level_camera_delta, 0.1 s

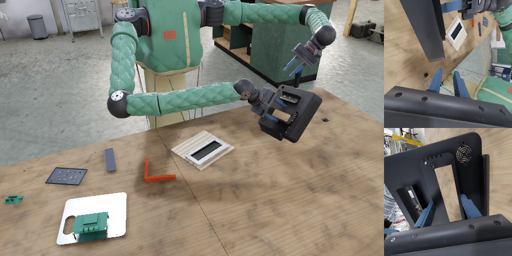R 354 695 1109, 79 61 12, -51 75 -42, 60. L 426 592 1288, -65 76 -8, -74 -60 31, 26. Camera 913, -1 57 82, 100 2 0

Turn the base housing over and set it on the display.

R472482484498497477490 L485481454492502530500
